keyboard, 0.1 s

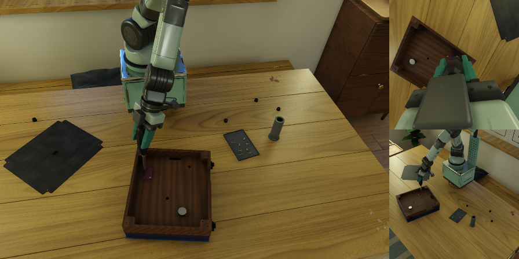R -137 752 648, -27 93 -26, -68 1 73, 38. Camera 973, 3 73 68, 100 -5 0

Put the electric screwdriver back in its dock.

> x10
